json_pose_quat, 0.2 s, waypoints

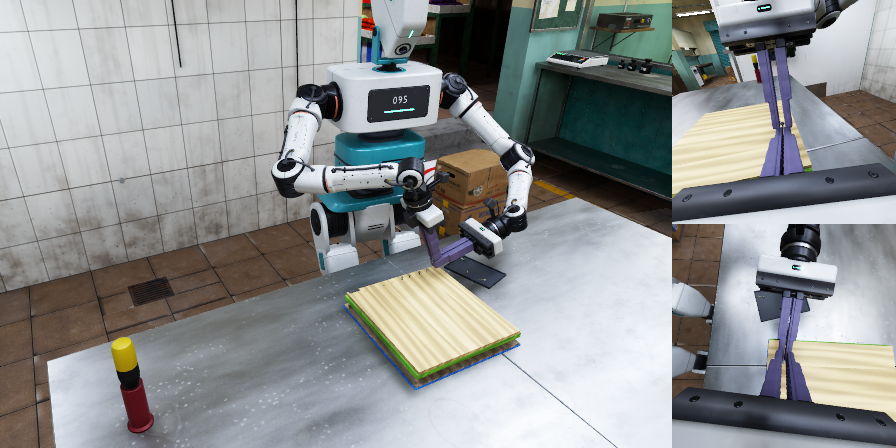R 483 -55 873, 0 37 -93, 100 0 0, 8. L 484 -47 846, 0 -95 -32, -100 -1 0, 2. Base. Camera 1407 -735 1555, -81 35 -47, 39 92 2
{"right": {"position": [0.483, -0.055, 0.873], "rotation": [0.134, -0.694, -0.695, -0.134], "gripper": 0.008}, "left": {"position": [0.484, -0.047, 0.846], "rotation": [0.412, 0.576, -0.572, 0.413], "gripper": 0.002}, "base": [0.000, 0.000, 0.000]}

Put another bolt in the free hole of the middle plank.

{"right": {"rotation": [0.134, -0.695, -0.694, -0.135], "gripper": 0.005}, "left": {"gripper": 0.016}}
